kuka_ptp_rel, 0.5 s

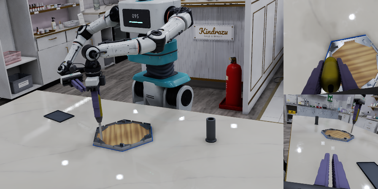R joints 18 70 -61 80 -13 66 -131, 361 -260 93, 17 96 -23, 98 -17 0, 8. L joints 78 17 -70 40 70 -92 153, 633 228 161, 0 0 -100, -74 -68 0, 34. Torso joints 408. Base. Camera 1464 1358 721, -66 -68 -34, -70 71 -7

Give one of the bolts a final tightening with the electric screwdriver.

R: GRIP(8.9)
L: PTP_REL {A1 -0.46, A2 0.03, A3 -0.05, A4 -0.88, A5 -0.25, A6 0.70, A7 -1.06}
L: GRIP(23.6)
